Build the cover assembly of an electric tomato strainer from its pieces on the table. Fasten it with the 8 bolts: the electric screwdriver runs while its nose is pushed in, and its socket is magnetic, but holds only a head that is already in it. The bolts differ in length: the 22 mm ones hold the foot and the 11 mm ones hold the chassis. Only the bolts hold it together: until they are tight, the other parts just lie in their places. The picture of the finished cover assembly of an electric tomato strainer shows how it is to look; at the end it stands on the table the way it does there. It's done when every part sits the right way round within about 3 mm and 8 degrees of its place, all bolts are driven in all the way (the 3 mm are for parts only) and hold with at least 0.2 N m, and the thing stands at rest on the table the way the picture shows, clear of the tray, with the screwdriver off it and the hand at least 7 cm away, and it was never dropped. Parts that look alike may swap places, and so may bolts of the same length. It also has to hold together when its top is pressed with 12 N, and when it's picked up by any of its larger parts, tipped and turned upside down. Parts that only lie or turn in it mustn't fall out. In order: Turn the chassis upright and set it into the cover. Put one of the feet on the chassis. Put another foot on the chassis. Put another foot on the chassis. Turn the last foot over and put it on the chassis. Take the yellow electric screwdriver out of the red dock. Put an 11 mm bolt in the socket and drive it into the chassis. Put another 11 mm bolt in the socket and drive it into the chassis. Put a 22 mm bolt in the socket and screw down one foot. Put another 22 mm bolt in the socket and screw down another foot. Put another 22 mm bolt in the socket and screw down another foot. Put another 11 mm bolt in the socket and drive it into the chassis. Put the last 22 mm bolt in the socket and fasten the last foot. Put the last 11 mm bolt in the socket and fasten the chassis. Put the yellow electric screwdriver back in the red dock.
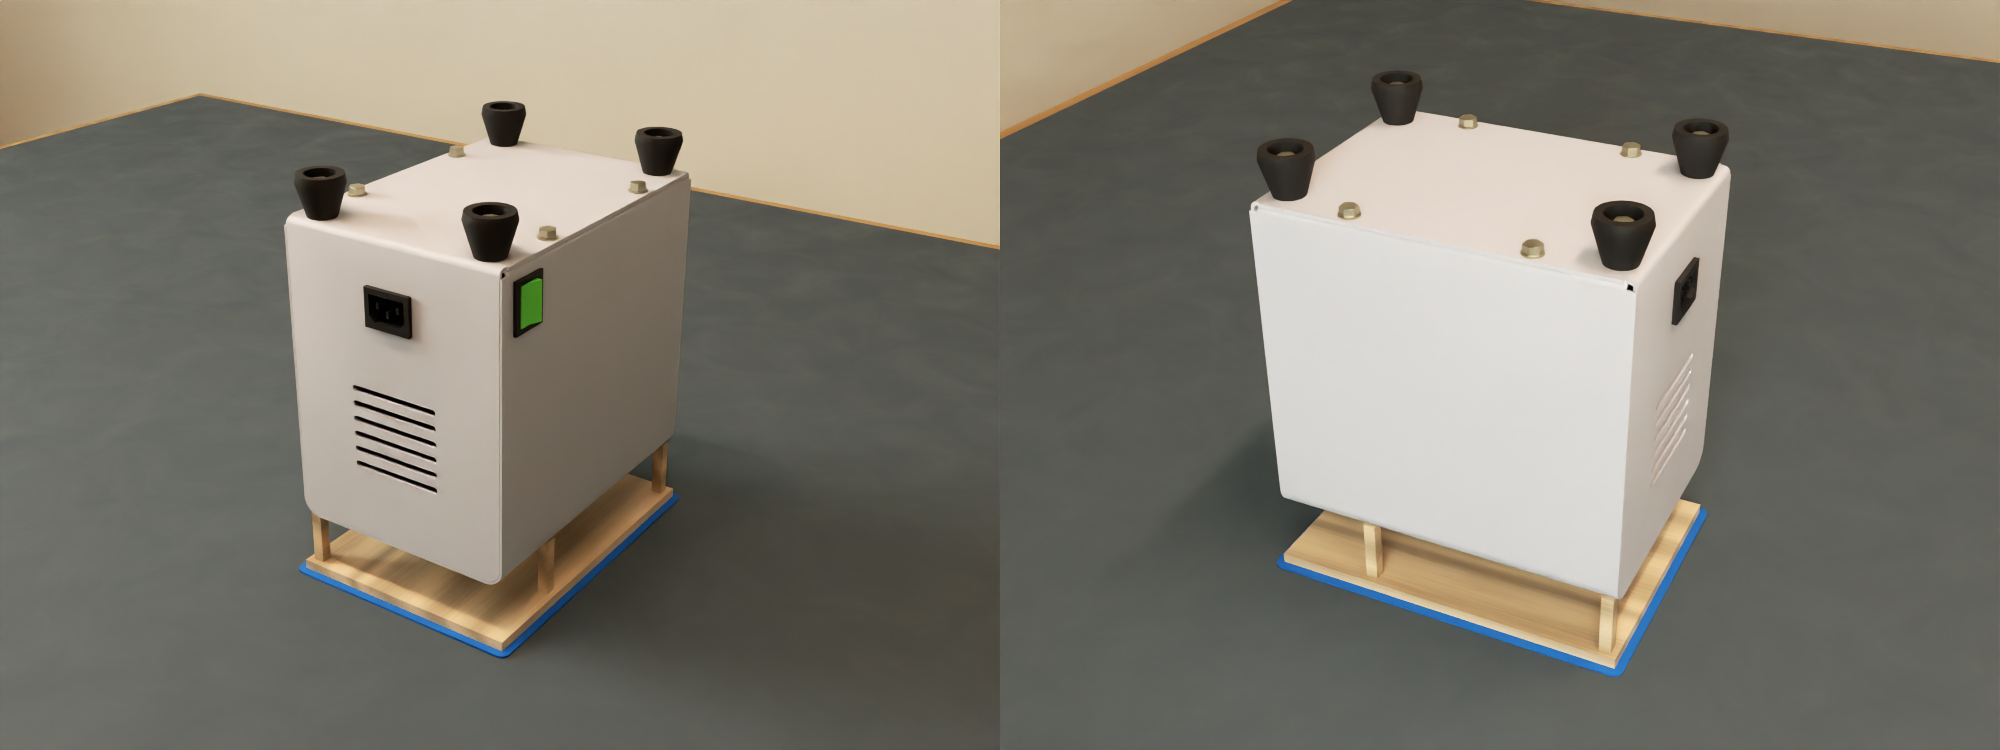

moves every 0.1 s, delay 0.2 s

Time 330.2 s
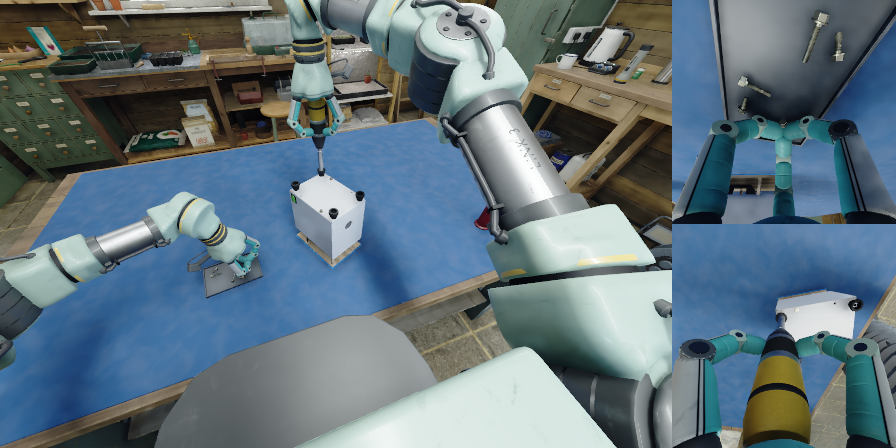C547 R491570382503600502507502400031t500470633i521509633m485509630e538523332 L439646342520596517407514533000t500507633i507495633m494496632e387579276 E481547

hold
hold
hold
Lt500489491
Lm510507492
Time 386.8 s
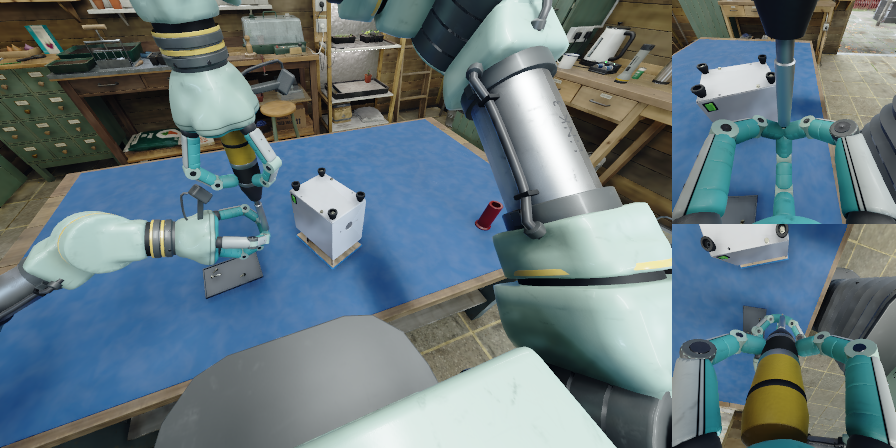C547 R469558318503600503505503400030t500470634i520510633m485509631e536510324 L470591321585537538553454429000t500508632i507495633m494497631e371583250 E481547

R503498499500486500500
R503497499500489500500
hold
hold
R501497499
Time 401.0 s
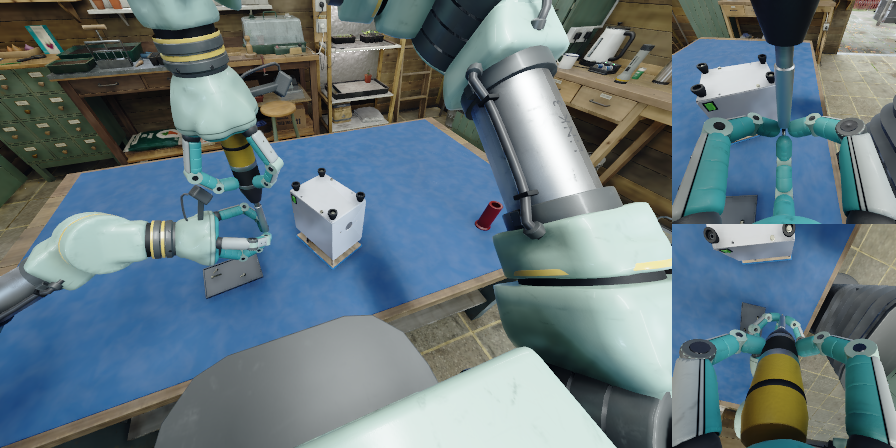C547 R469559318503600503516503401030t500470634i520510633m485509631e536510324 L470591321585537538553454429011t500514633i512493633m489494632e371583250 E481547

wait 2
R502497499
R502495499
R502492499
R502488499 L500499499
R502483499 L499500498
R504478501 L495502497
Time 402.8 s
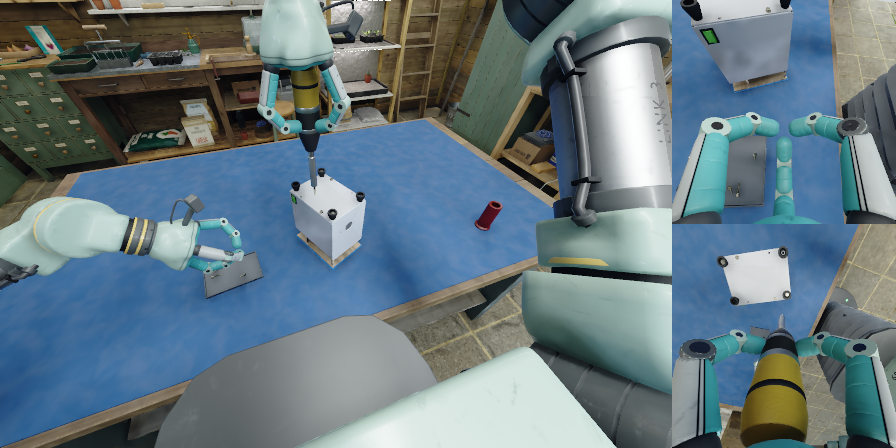C547 R493547338503600503511503401030t500470634i520510633m485509631e557503321 L451605320566570528568460439013t500515633i513492633m487493633e367574247 E481547

R550516533500503500500 L482536515481495539500
R542520527 L484540515482495538500
R532521520 L486543516484495536500
R520518512 L488543514487496529500
R510512506 L491540510492497520500
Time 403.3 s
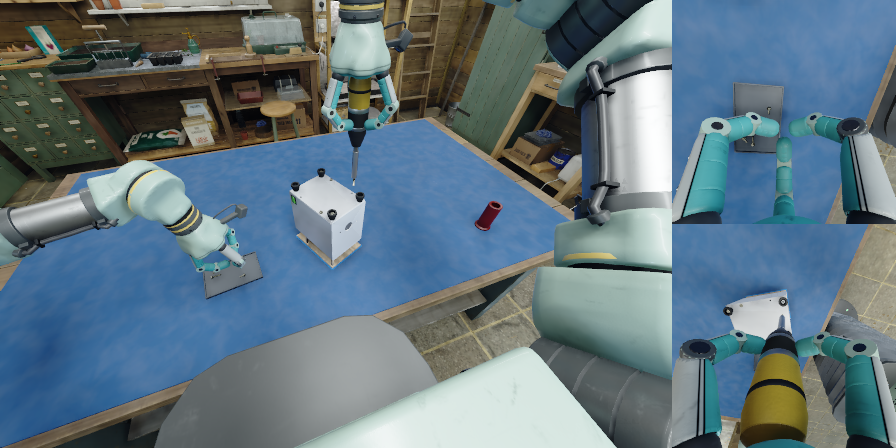C547 R513554353503600503508503400030t500470634i520510633m485509631e573510323 L441623326518598506587487452013t500515633i513492633m487493633e379558270 E481547

R504506502 L493532505496498511500
L496522501
L498512500
hold
R500498498
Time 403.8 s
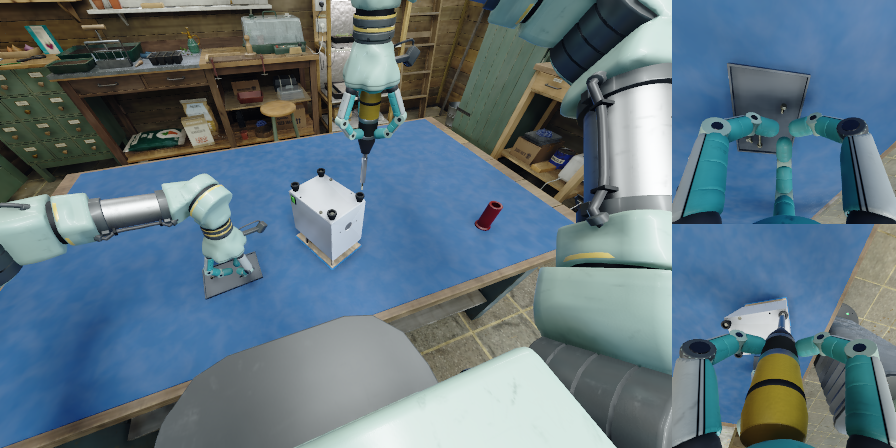C547 R517559356503600503508503400030t500470634i520510633m485509631e577514324 L437638329494600496590503456013t500515633i513492633m487493633e392559283 E481547

hold
hold
L500499498500500500500
hold
hold
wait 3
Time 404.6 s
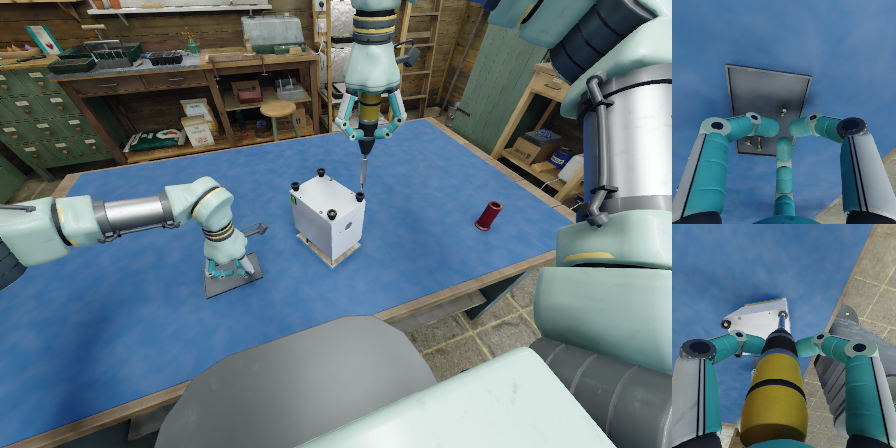C547 R517559356503600503508503400030t500470634i520510633m485509631e577514324 L437639329494600496590503456013t500515633i513492633m487493633e392560283 E481547

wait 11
R499498498m516490486
R499500497
R498502497
R499503496
R499504496
R499504496
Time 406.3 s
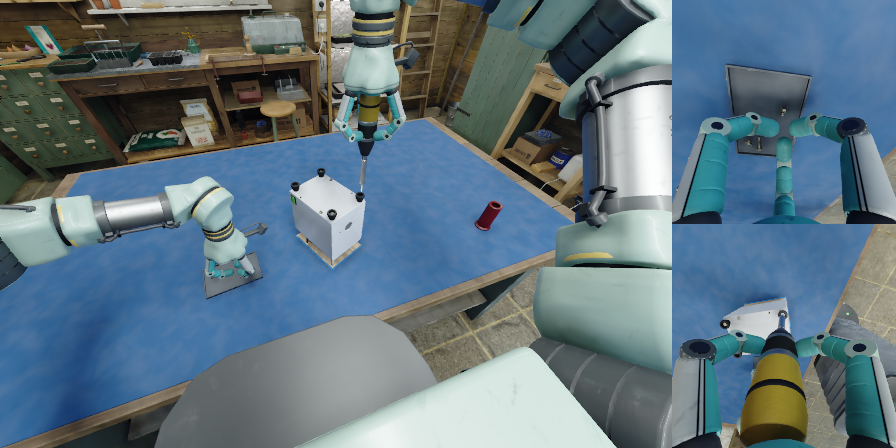C547 R517560356503600503508503400030t500470634i520510633m485509631e577514324 L437639329494600496590503456013t500515633i513492633m487493633e392560283 E481547

R499504497
R499504498
R500504498
R500504498
R500504498
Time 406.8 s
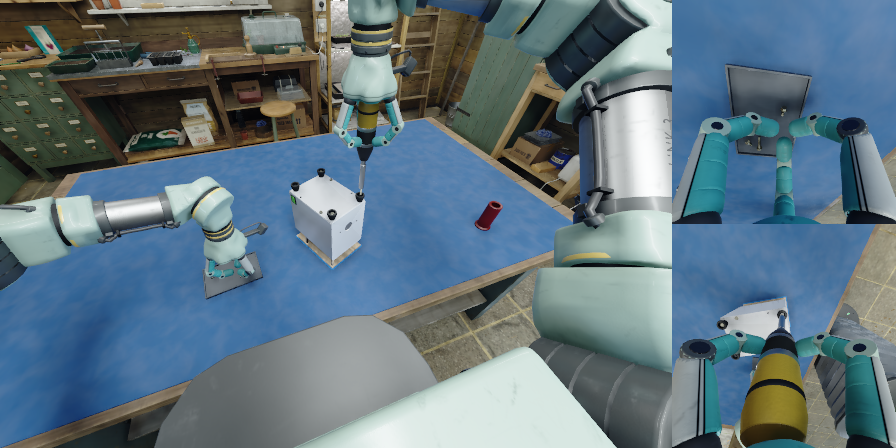C547 R516562355503600503508503400030t500470634i520510633m485509631e578516325 L437639329494600496590503456013t500515633i513492633m487493633e392560283 E481547

R500504498
R500497498
R500497499
hold
hold
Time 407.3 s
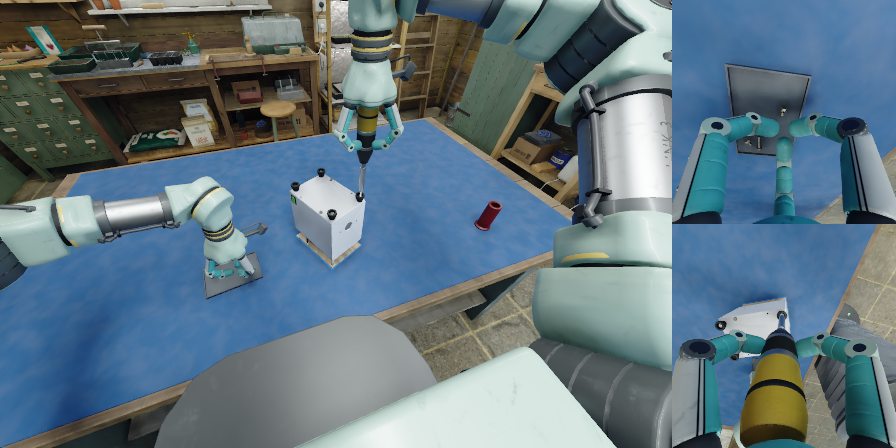C547 R516564355503600503508503400030t500470634i520510633m485509631e578517326 L437639329494600496590503456013t500515633i513492633m487493633e392560284 E481547

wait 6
Ri481486484
hold
hold
Rt500516492
hold
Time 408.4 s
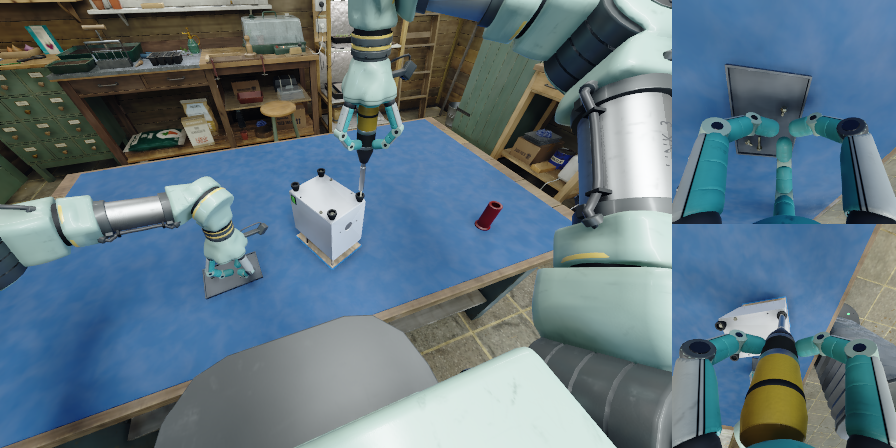C547 R516564355503600503508503400030t500470634i520510633m485509631e578517325 L437639329494600496590503456013t500515633i513492633m487493633e392560283 E481547

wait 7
R499497499
R499496499
R498496499
R498497498
R498499498
R499502498
R500504498
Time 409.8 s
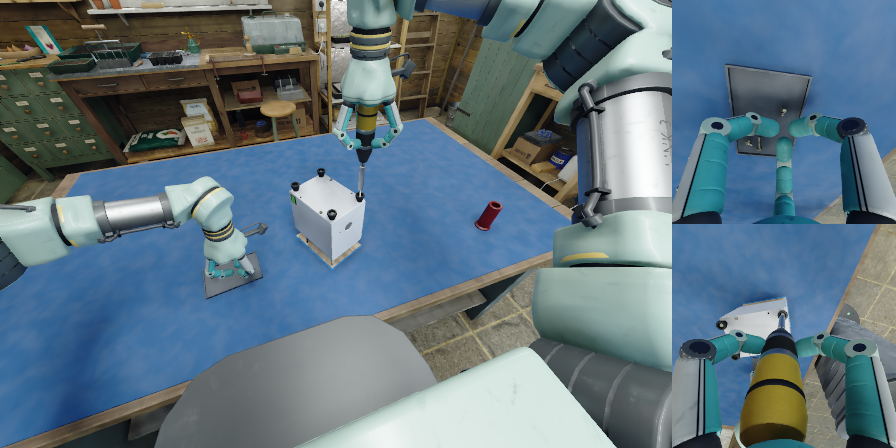C547 R516563355503600503508503400030t500470634i520510633m485509631e578516325 L437639329494600496590503456013t500515633i513492633m487493633e392560283 E481547

R500505498
R500505498
R500504498
R500504499
R500503499
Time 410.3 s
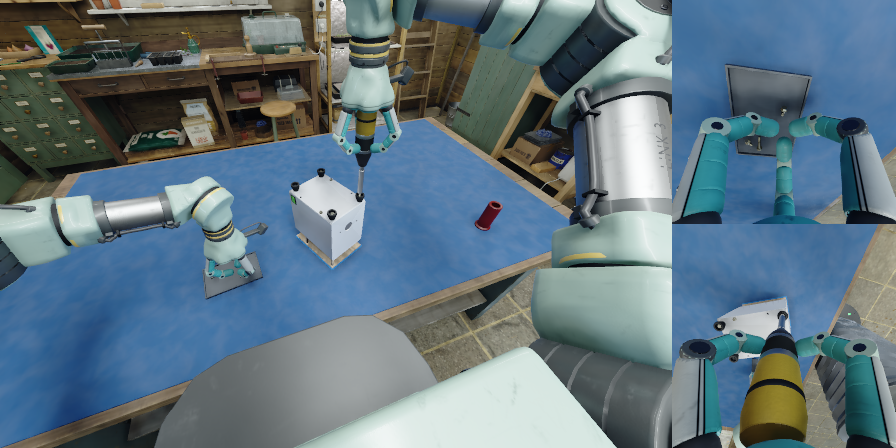C547 R516566355503600503508503400030t500470634i520510633m485509631e578518326 L437639329494600496590503456013t500515633i513492633m487493633e392560283 E481547

R500503499
hold
R500497498
hold
hold
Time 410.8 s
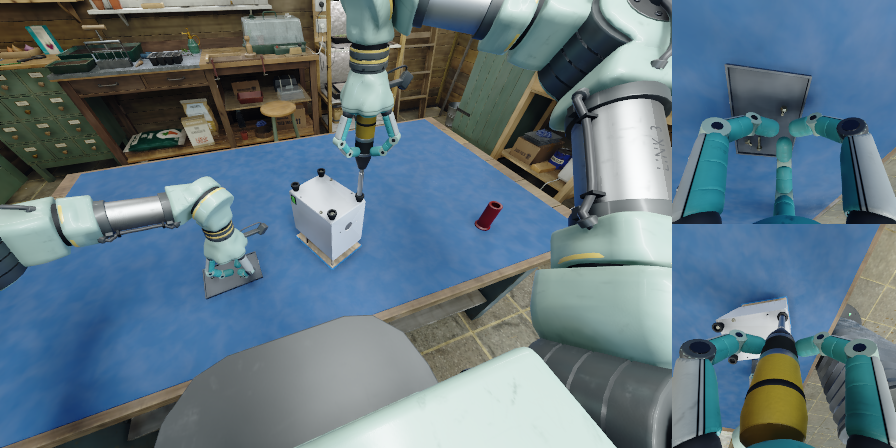C547 R516567355503600503508503400030t500470634i520510633m485509631e579519326 L437639329494600496590503456013t500515633i513492633m487493633e392560283 E481547

hold
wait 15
R499499499
R499499500
hold
R501499499
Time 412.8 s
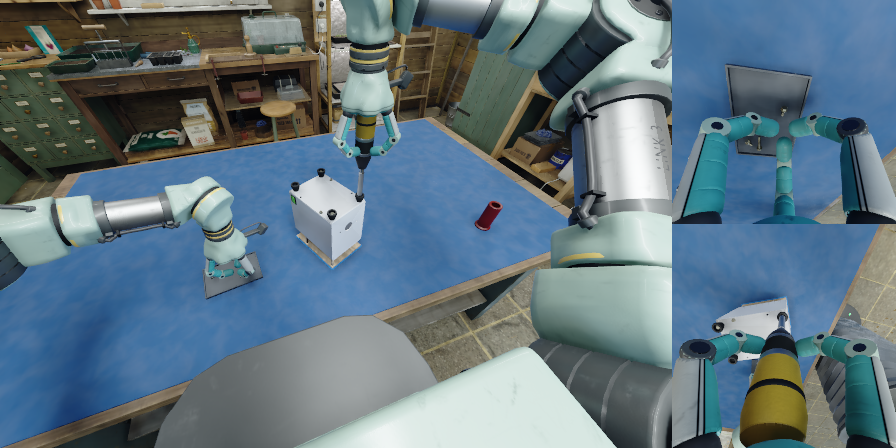C547 R516567355503600503508503400030t500470634i520510633m485509631e579519326 L437639329494600496590503456013t500515633i513492633m487493633e392560283 E481547

R502499498m516490487
hold
R501499497
R500499496
R499499496
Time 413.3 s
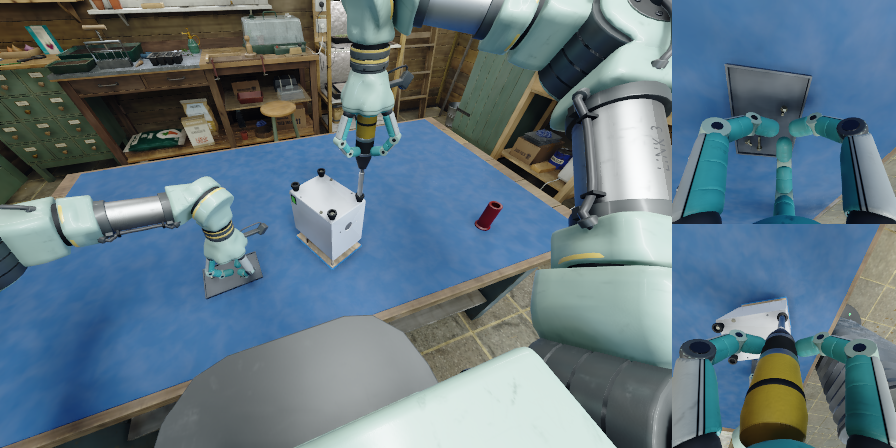C547 R516567355503600503508503400030t500470634i520510633m485509631e579519326 L437639329494600496590503456013t500515633i513492633m487493633e392560283 E481547

R498499496
hold
R497499498
R498499500
R498499501
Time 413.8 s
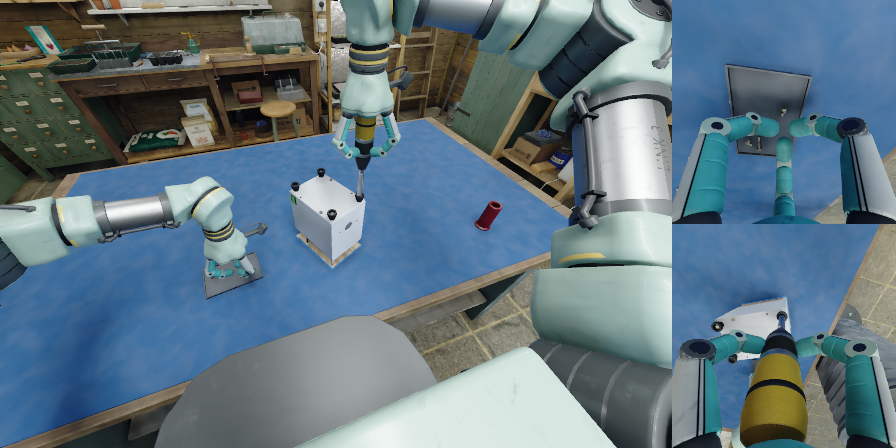C547 R516567354503600504508504400030t500470634i520509633m485509631e579519326 L437639329494600496590503456013t500515633i513492633m487493633e392560283 E481547

R499499502
R500499501
R502499501
R503499500m515490487
R502499499t500516491
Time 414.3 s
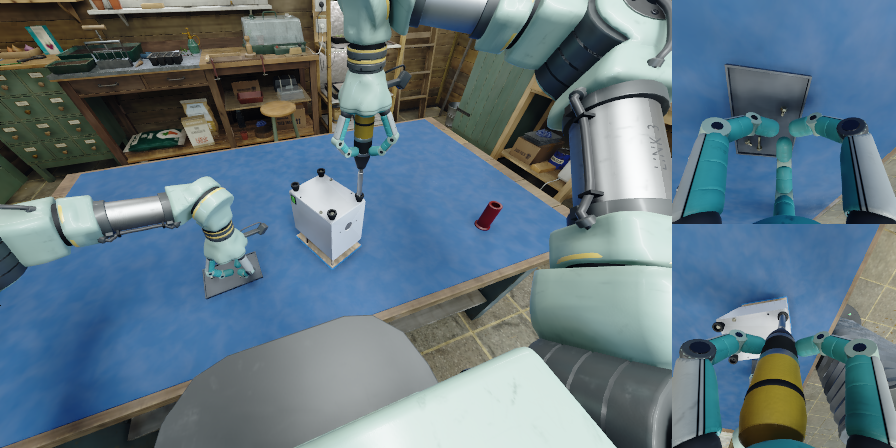C547 R515567355503600503508503400030t500470634i520509633m485509631e578519327 L437639329494600496590503456013t500515633i513492633m487493633e392560283 E481547

R501500497
R500502496
R500504497
hold
R500503498
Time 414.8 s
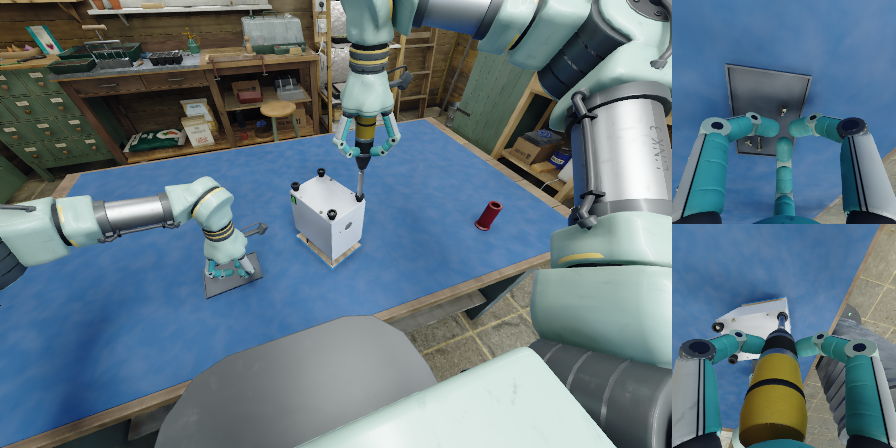C547 R516568355503600503508503400030t500470634i520509633m485509631e579519327 L437639329494600496590503456013t500515633i513492633m487493633e392560283 E481547

R500503499
hold
R500503499
hold
R500504499
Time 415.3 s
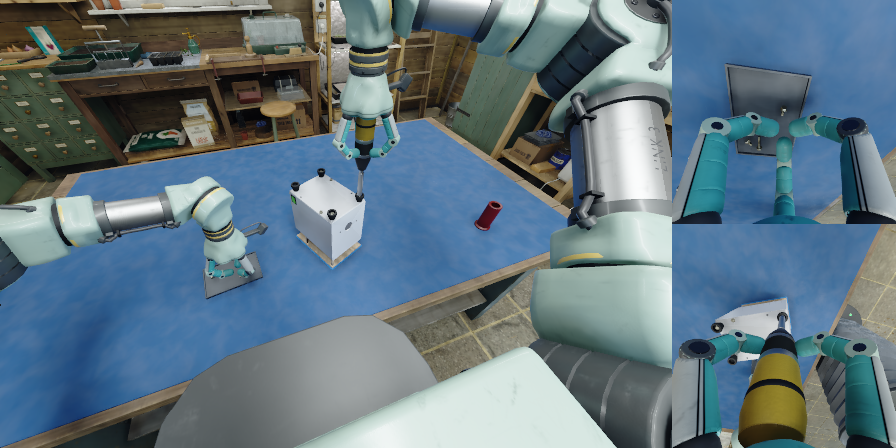C547 R516568355503600504508503400030t500470634i520509633m485509631e579520327 L437639329494600496590503456013t500515633i513492633m487493633e392560284 E481547

R500505499
hold
hold
R501504499
hold
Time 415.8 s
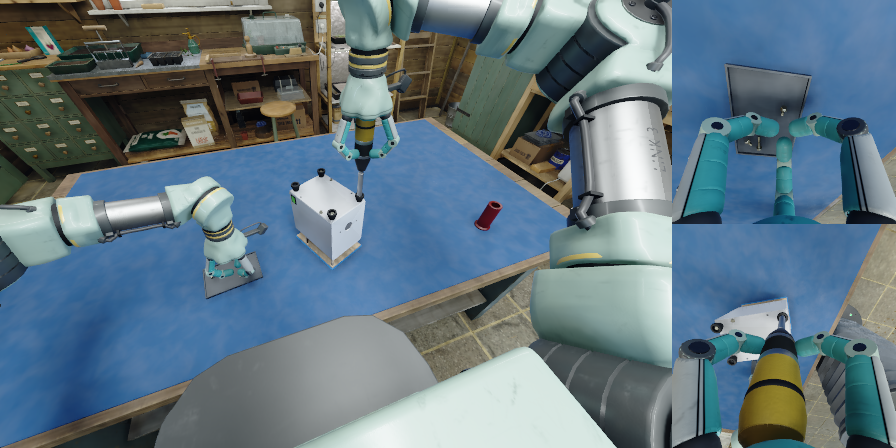C547 R516569355503600504508504400030t500470634i520509633m485509631e579520327 L437639329494600496590503456013t500515633i513492633m487493633e392560284 E481547

hold
hold
hold
hold
hold
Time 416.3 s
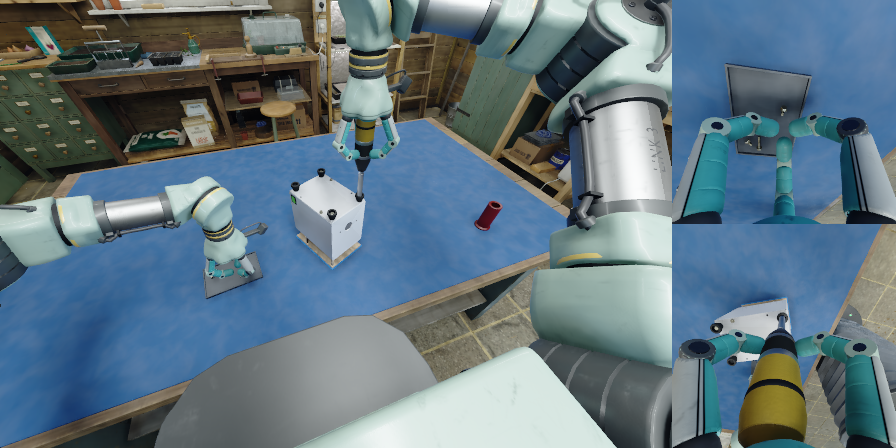C547 R516569355503600504508503400030t500470634i520509633m485509631e579520327 L437639330494600496590503456013t500515633i513492633m487493633e392560284 E481547

R500503499
R500504499
R500505499m515490488
R500506499
R500508499
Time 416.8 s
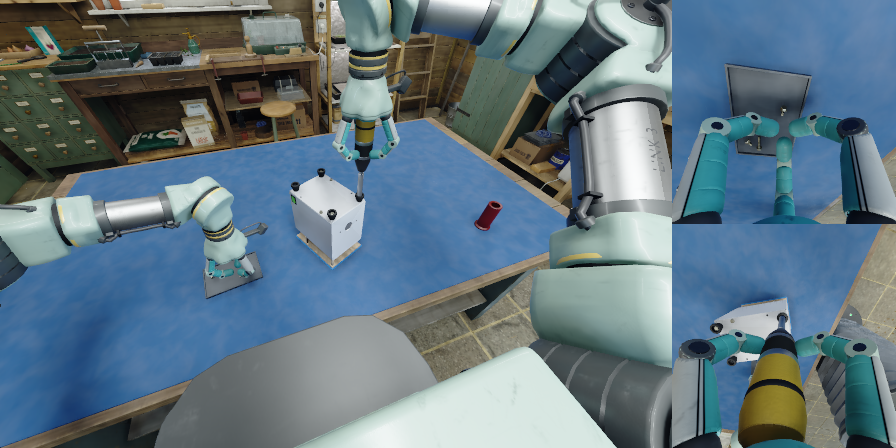C547 R516569355503600504508503400030t500470634i520509633m485509631e579520327 L437639329494600496590503456013t500515633i513492633m487493633e392560284 E481547

R500510499
R500512499i480487485
R500514500t500517490i479491486m515491489
R501515500
hold
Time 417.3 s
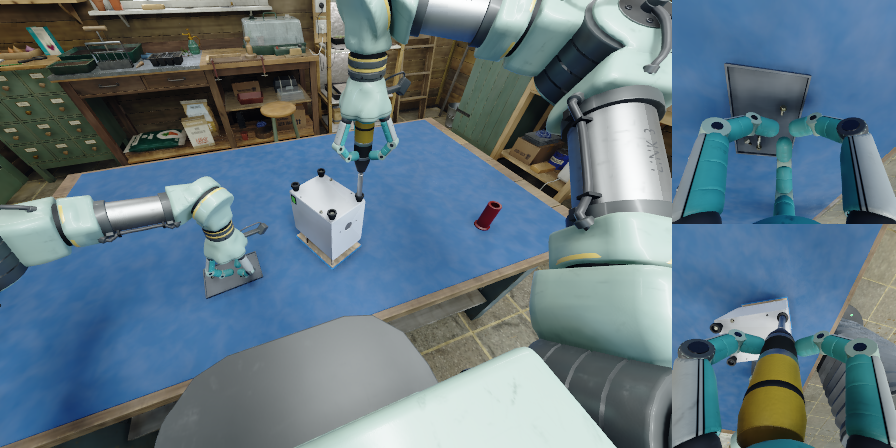C547 R515570356503600504508504400031t500469634i521509632m486509630e579521328 L437639330494600496590503456013t500515633i513492633m487493633e392560284 E481547

Rt500517491
hold
hold
hold
hold
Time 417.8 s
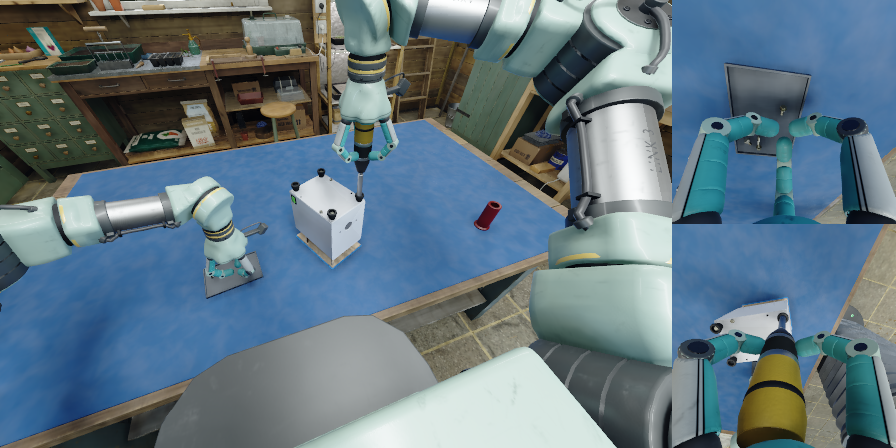C547 R515570356503600505508505400031t500470633i521509632m485509630e579521328 L437639330494600496590503456013t500515633i513492633m487493633e392560285 E481547

hold
hold
hold
hold
hold
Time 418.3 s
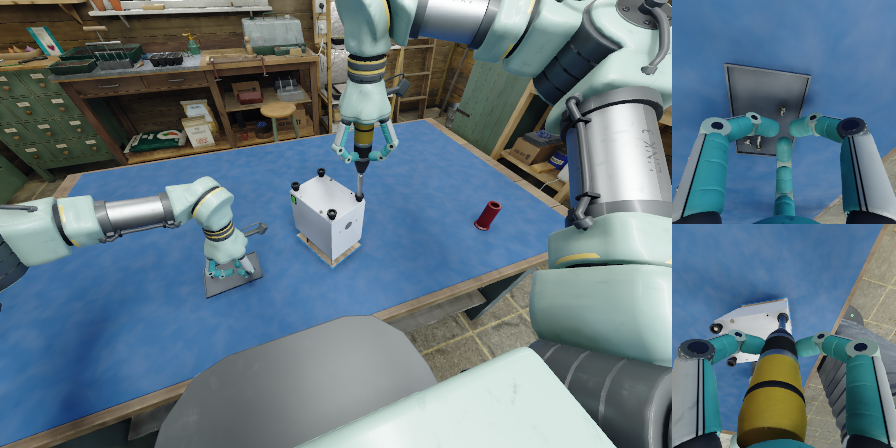C547 R515570356503600505508504400031t500470633i521509632m485509630e579521328 L437639330494600496590503456013t500515633i513492633m487493633e392560285 E481547

hold
hold
hold
hold
hold
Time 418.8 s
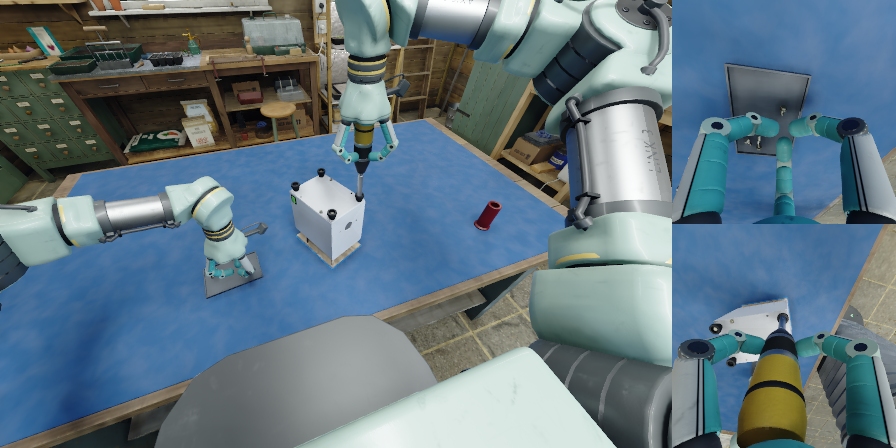C547 R515571356503600505508504400031t500470633i521509632m485509630e579521328 L437639330494600496590503456013t500515633i513492633m487493633e392560284 E481547

R502512499
hold
hold
Rm514490490
hold
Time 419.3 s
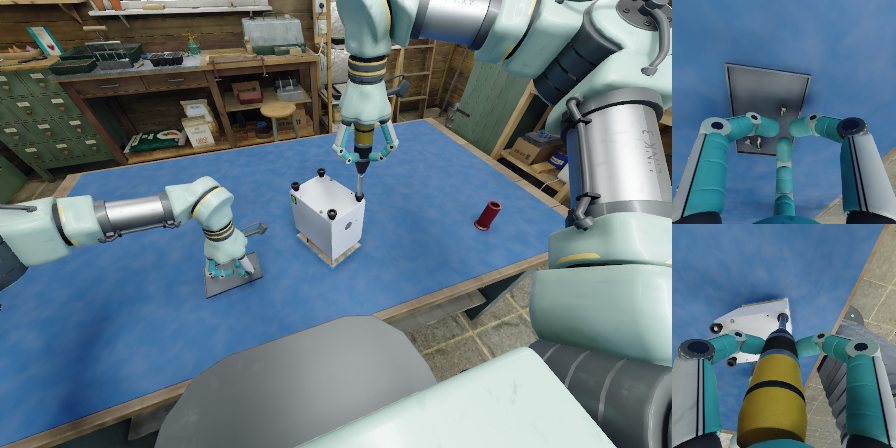C547 R515571356503600505508505400031t500470633i521509632m486510630e579521328 L437639330494600496590503456013t500515633i513492633m487493633e392560284 E481547

hold
hold
hold
hold
hold
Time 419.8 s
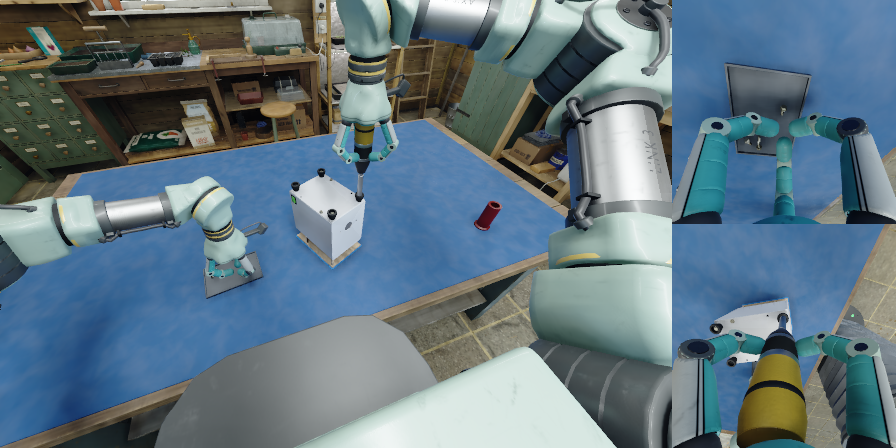C547 R515571356503600505508505400031t500470633i521509632m486510630e579521328 L437639330494600496590503456013t500515633i513492633m487493633e392560284 E481547

hold
hold
hold
hold
L500502500500501499500
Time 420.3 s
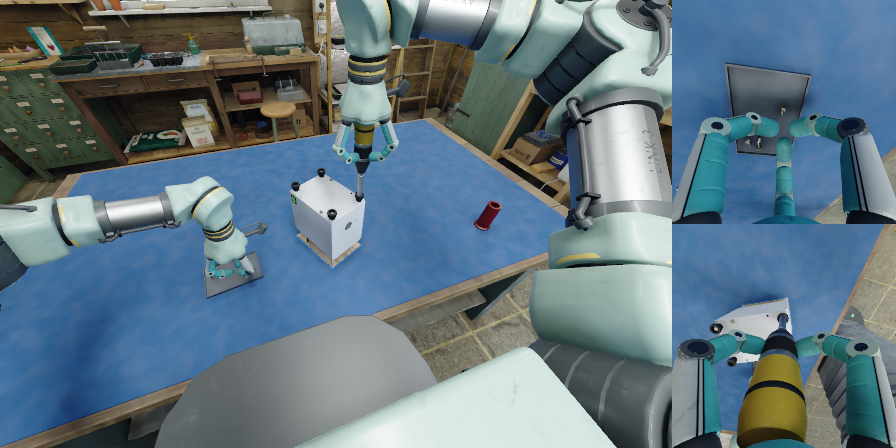C547 R515571356503600505508505400031t500470633i521509632m486510630e579521328 L437639330494600496590503456013t500515633i513492633m487493633e392560284 E481547

L500506500501502498500
L499512500502504497500
L498516500503506496500
L498518499503506496500
L499516499502505497500
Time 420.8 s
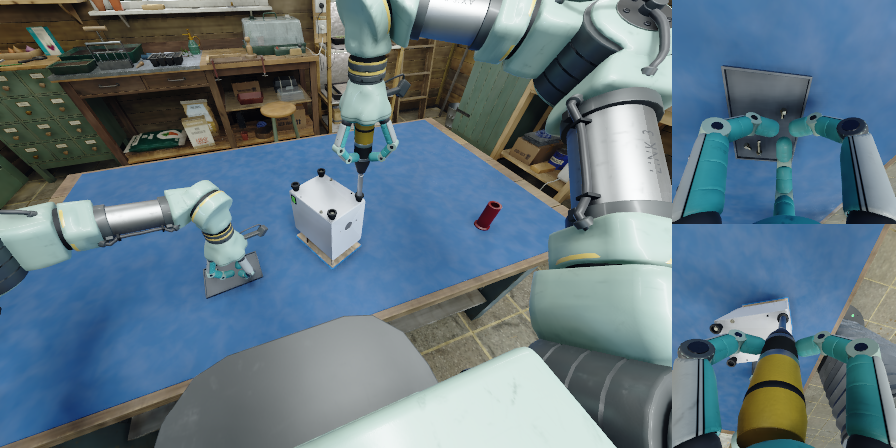C547 R515571356503600505508505400031t500470633i521509632m486510630e579521328 L437641330497600498588502453013t500515633i513492633m487493633e392561284 E481547

L499511499
L500506500
L500503500
hold
hold
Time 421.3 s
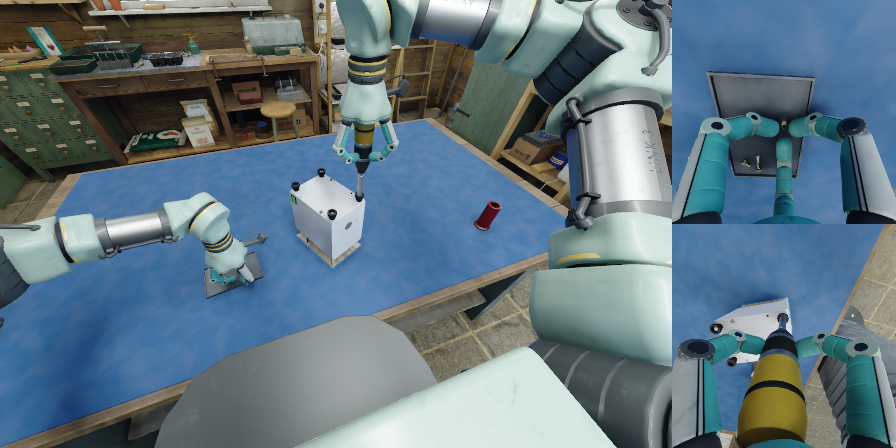C547 R515571356503600505508505400031t500470633i521509632m486510630e579521328 L436647330500600500586500449013t500515633i513492633m487493633e390566282 E481547

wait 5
Lt500501499
L500500500
L500501500t500498500i498501500m502501500
Lt500495500i495503500m504502500
Lm504502500
Lt500496500i495503500m505502500
Lt500496500i496503500m504502500
Lt500496500i496503500m504502500
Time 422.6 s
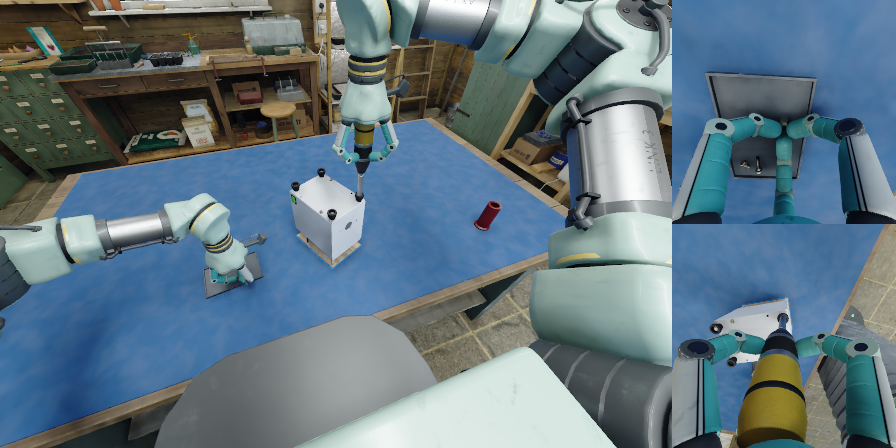C547 R515571356503600505508505400031t500470633i521509632m486510630e579521328 L436647330500600500586500449006t500511632i509495633m490494633e390566282 E481547

Lt500501500i499501500
L501501500t500497497i495503496m504503496
hold
Lt500495498i494503496m505503496
Lt500496498m505502497
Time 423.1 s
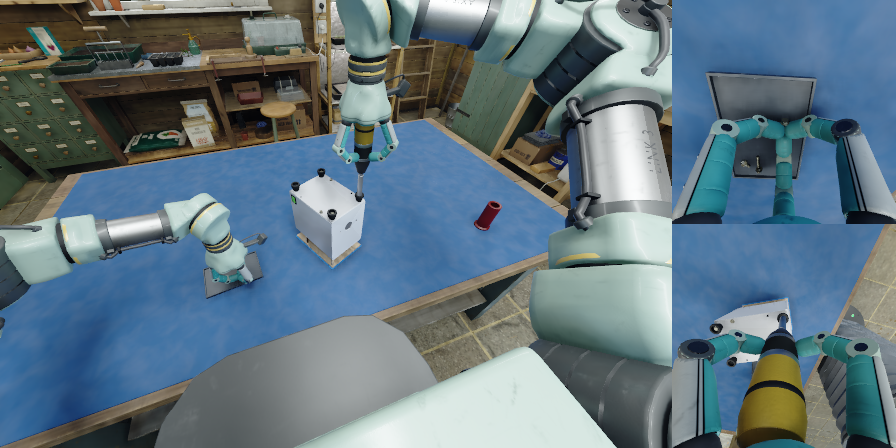C547 R515571356503600505508505400031t500470633i521509632m486510630e579521328 L436647330500600500586500449001t500510633i507496633m493496633e390566282 E481547

hold
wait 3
Le502493502
hold
hold
hold
